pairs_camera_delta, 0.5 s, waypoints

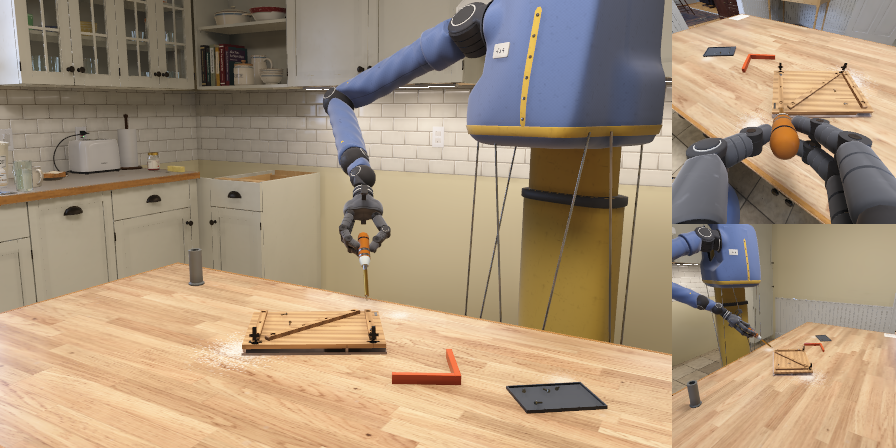R 74 60 1629, -2 75 -66, -100 2 6, 18, tips 0 -25 175, 15 19 177, -15 13 176. Base. Camera 523, 0 -98 -19

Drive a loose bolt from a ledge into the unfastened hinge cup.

position x=+0 y=-3 z=-7 rotation rx=+0.9 ry=-0.9 rz=+0.6 grip=-14 thumb thumb_x=+0 thumb_y=+20 thumb_z=-8 index index_x=+0 index_y=-23 index_z=-11 middle middle_x=+0 middle_y=-7 middle_z=-2 | base forward=+0 left=+0 turn_left=+0.0
